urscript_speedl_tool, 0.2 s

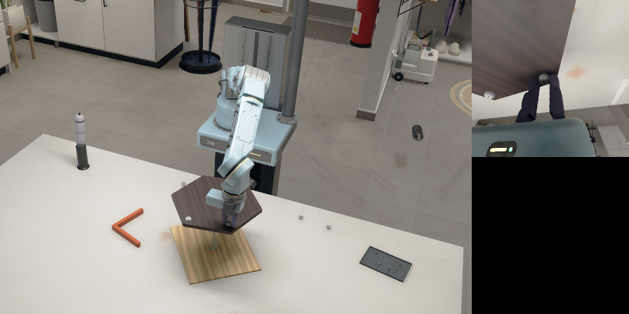R 49 1046 1226, 0 100 0, 93 0 -36, 17. Base. Camera 1266, 3 56 83, 100 -6 0

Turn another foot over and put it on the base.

speedl(in_tool([0.000, 0.000, 0.019, 0.00, 0.00, 0.00]), a=5)
rq_move(206)
set_base([0.000, 0.000, 0.00])
